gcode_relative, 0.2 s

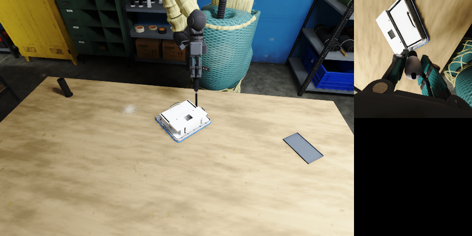R 464 54 205, 26 19 -95, -89 -34 -31, 32. Base. Camera 1216 382 750, -59 -34 -73, -50 87 -1

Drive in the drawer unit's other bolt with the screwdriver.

G91 G1 X0.0 Y0.5 Z-1.1 A0.0 B0.0 C0.0 S22.8
